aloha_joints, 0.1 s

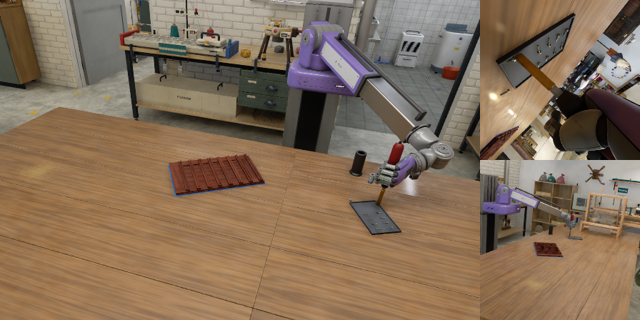R joints -38 72 245 -77 -94 13, 677 223 117, -11 -99 -10, 98 -9 -20, 0, tips 36 64 103, 19 31 74, 5 29 74, -8 26 68, -20 28 66. Torso joints 655. Base. Camera 1623 38 663, -83 -20 -52, -27 96 5
[-0.667, 1.263, 0.245, -1.338, -1.636, 0.227, 0.00, 0.036, 0.064, 0.103, 0.019, 0.031, 0.074, 0.005, 0.029, 0.074, -0.008, 0.026, 0.068, -0.020, 0.028, 0.066, 0.655, 0.000, 0.000, 0.000]

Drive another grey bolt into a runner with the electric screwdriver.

[-0.668, 1.269, 0.241, -1.334, -1.635, 0.223, 0.00, 0.033, 0.066, 0.101, 0.020, 0.030, 0.070, 0.005, 0.029, 0.074, -0.009, 0.026, 0.067, -0.018, 0.029, 0.053, 0.655, 0.000, 0.000, 0.000]
